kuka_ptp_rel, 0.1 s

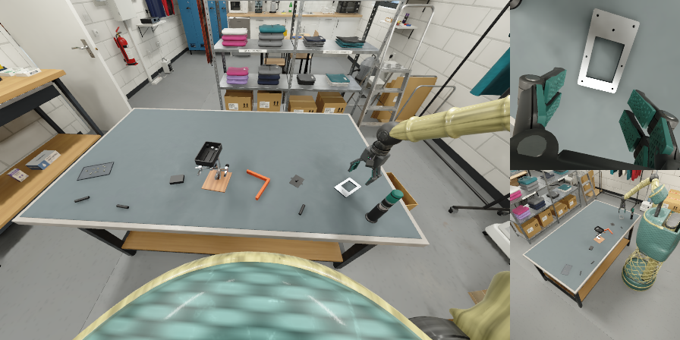R joints 138 46 10 107 -62 -46 82, 676 -465 74, 0 1 -100, 83 55 0, 82. Torso joints 591. Base. Head 3 48. Camera 130 3 678, 67 4 -74, 6 -100 0

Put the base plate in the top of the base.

PTP_REL {A1 0.06, A2 -1.03, A3 -0.15, A4 1.68, A5 -0.66, A6 1.14, A7 1.46}
GRIP(99.4)
